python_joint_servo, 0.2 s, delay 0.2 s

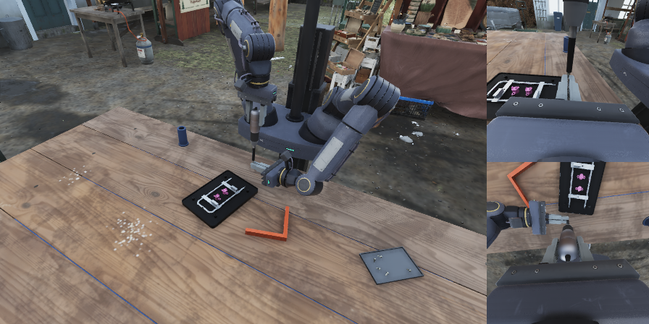R joints -29 29 12 83 -21 83 49, 421 -2 1048, 0 0 -100, -4 -100 0, 34. L joints 11 55 5 99 54 69 32, 424 9 862, -22 -95 -20, -97 23 -1, 2. Torso joints 455. Base. Camera 1104 316 1474, -69 -36 -63, -48 88 2
right.servo_j([-0.511, 0.511, 0.216, 1.444, -0.366, 1.442, 0.847])
right.gripper.move(0.034)
left.servo_j([0.189, 0.960, 0.086, 1.724, 0.934, 1.203, 0.557])
left.gripper.move(0.002)
torso.move(0.455)
base.move(0.000, 0.000, 0.000)

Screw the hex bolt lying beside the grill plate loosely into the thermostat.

right.servo_j([-0.512, 0.510, 0.216, 1.442, -0.366, 1.444, 0.846])
right.gripper.move(0.000)
left.servo_j([0.184, 0.945, 0.089, 1.728, 0.936, 1.207, 0.570])
left.gripper.move(0.000)
